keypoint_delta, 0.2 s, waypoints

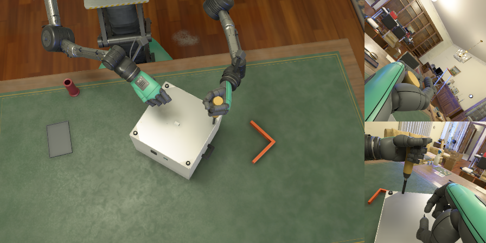R -57 1010 483, 49 87 2, 54 -28 -79, 2, tips 18 34 106, 18 60 108, 6 43 74, -10 40 66, -21 39 60. L 52 912 396, -92 -10 -38, -39 9 92, 0, tips 36 -63 102, 20 -36 70, 6 -34 69, -9 -33 62, -22 -32 59. Base. Camera 1296, 0 93 36, 100 0 0

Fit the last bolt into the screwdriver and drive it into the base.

R500500499498502504503500497t500500500i501500500m500501500r500500500l500500500 L499506500500498500500499500t499498499i500492486m500490491r500490495l500493490 B500500500
